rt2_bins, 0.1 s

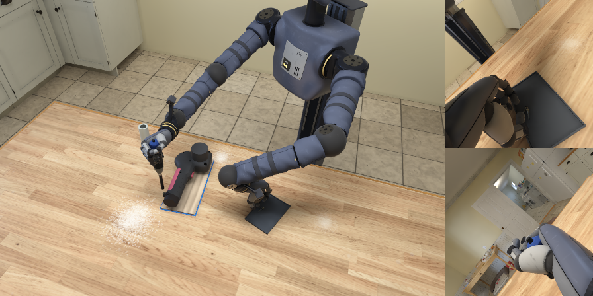R 773 174 282, 18 98 3, 98 -18 8, 0, tips 37 65 102, 20 37 70, 5 36 70, -9 32 68, -22 30 67. L 489 319 26, -4 19 -98, 98 20 0, 6, tips 18 -32 106, 18 -63 107, 6 -43 74, -10 -40 66, -21 -39 60. Base. Camera 992 856 1016, -38 -60 -70, -84 53 0

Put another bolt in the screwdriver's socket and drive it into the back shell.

0 128 128 128 128 128 128 255 128 128 128 128 128 128 128 128 128 128 128 128 128 128 128 128 128 128 129 128 119 237 128 128 128 128 128 128 128 128 128 128 128 128 128 128 128 128 128 128
